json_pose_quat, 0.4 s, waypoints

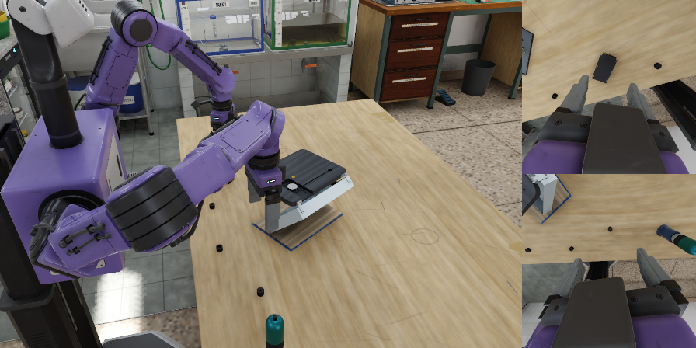R 443 -140 263, 0 0 -100, 14 -99 0, 94. L 426 379 162, -1 -1 -100, -51 -86 1, 70. Base. Camera 292 -844 827, 17 82 -55, 98 -22 -1
{"right": {"position": [0.443, -0.140, 0.263], "rotation": [0.002, -0.998, -0.069, 0.002], "gripper": 0.094}, "left": {"position": [0.426, 0.379, 0.162], "rotation": [0.004, 0.965, -0.264, -0.002], "gripper": 0.070}, "base": [0.000, 0.000, 0.000]}

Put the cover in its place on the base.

{"left": {"position": [0.416, 0.394, 0.078], "rotation": [0.000, 0.933, -0.360, -0.001]}}
